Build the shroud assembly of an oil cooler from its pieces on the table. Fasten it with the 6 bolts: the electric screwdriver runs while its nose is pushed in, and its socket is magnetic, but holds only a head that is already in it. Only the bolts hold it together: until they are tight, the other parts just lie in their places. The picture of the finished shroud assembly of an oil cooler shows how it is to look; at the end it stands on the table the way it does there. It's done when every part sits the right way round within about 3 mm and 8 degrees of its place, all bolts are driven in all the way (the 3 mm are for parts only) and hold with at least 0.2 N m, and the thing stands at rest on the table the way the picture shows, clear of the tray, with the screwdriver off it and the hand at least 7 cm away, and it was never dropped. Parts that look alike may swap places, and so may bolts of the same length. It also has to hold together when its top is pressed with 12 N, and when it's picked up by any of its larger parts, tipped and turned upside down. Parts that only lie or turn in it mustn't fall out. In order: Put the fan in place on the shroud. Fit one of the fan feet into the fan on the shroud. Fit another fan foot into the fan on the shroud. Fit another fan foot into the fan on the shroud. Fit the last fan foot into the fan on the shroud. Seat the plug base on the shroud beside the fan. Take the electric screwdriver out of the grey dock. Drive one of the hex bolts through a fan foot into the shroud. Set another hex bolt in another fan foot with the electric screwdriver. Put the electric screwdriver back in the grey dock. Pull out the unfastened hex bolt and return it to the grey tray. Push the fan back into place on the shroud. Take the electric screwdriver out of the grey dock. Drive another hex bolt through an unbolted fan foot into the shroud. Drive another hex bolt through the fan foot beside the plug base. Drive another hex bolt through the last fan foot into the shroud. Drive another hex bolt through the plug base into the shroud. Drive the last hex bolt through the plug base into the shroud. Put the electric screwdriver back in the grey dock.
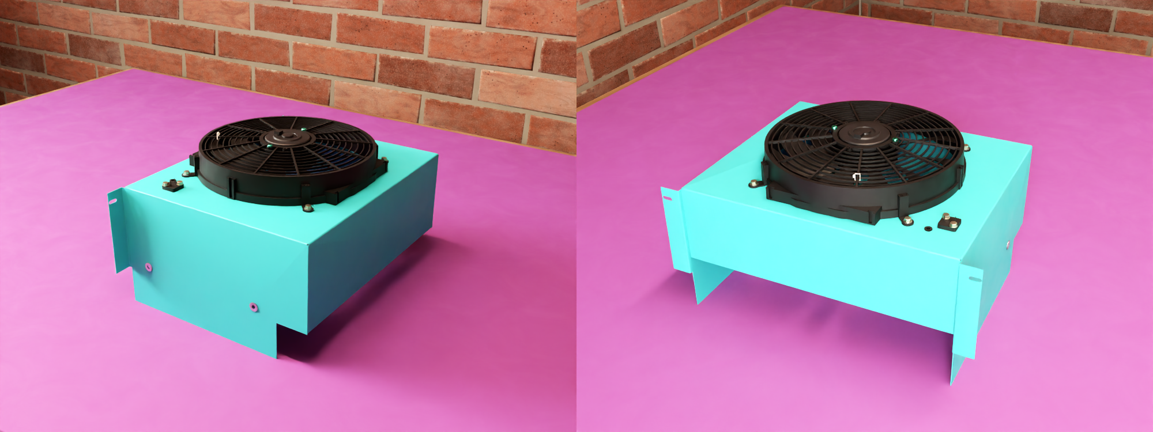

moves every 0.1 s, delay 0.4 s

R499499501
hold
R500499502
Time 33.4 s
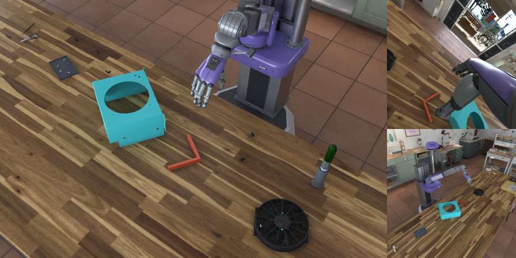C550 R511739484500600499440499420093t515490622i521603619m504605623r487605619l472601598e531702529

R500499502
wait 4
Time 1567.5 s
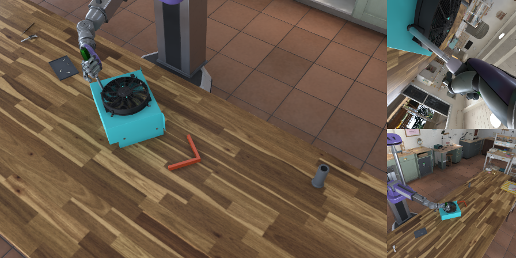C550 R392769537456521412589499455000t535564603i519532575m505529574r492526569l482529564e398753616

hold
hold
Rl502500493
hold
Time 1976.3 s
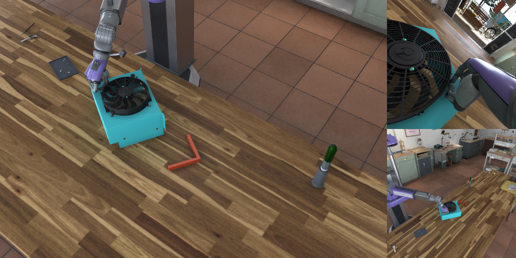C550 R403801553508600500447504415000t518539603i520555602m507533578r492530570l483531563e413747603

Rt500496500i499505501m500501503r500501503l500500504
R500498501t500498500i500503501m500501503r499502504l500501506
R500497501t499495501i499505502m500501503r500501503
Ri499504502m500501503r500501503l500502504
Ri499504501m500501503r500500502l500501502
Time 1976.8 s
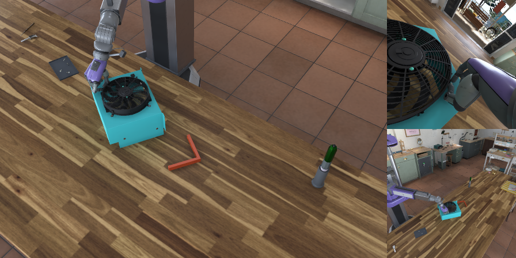C550 R403801553508600500447504415000t518536603i519558603m507533579r492530570l483531563e413748603

Rt500499500m500501503r500500502l500501502
Rm499501503r500500502l500500502
hold
Rm500501502
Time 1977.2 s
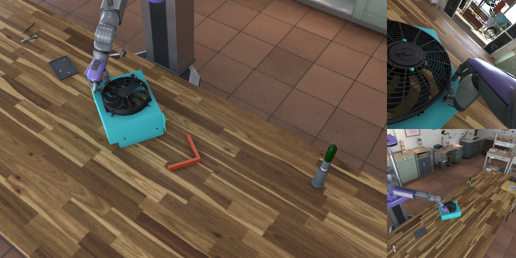C550 R403800553508600500447504415004t517531604i518564605m507535583r492531575l482532569e413747603

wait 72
R499498501497500500500
R499498501493500499500
R499498501489500498500
R499497501486500498500
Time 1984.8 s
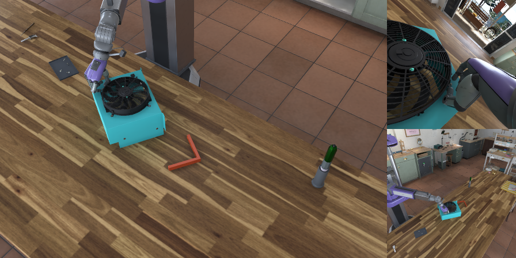C550 R403800553508600500447504415006t517530604i518566605m507536587r492531578l482532571e413747603

R499497501486500498500
R499499501490500498500
R499500500494500499500
R499502499
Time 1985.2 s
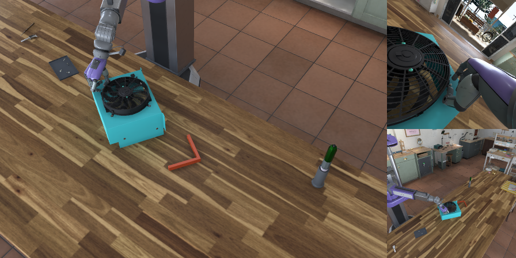C550 R402800552509599486447493416006t517530604i518566605m507536587r492531578l482532571e412750609

R499503500
hold
hold
hold
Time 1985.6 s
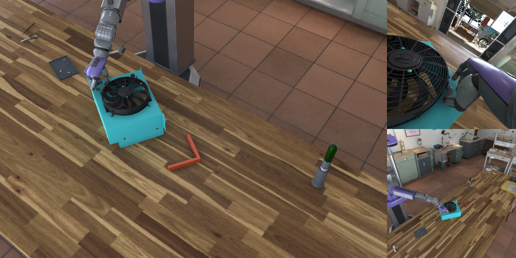C550 R402800551511597476447486417006t517530604i518566605m507536587r492531578l482532571e412753613

hold
hold
hold
hold
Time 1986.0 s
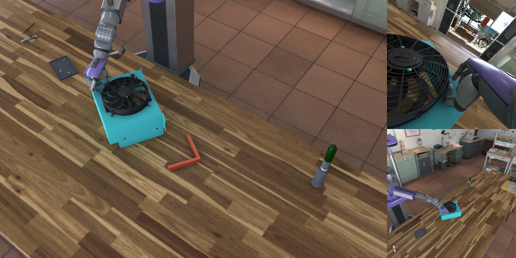C550 R402801551511597476447485417006t517530604i518566605m507536587r492531578l482532571e412753613

hold
hold
hold
hold
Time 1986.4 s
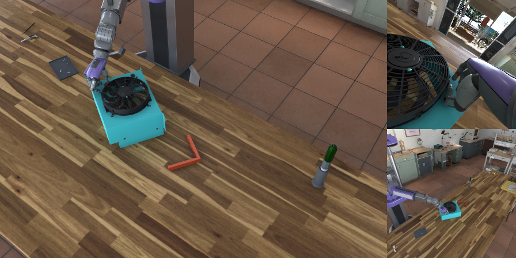C550 R402801551511597476447486417006t517530604i518566605m507536587r492531578l482532571e412753613

hold
hold
hold
hold
